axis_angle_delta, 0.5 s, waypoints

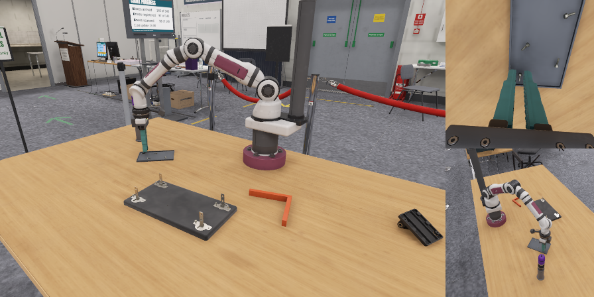R 251 -434 790, 0 0 -100, 72 69 0, 11. Camera 907 503 1232, -73 -57 -38, -62 79 0

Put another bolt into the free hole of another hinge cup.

position: 0.0 0.0 -0.7; rotation: -0.87 0.30 -0.40 0.3
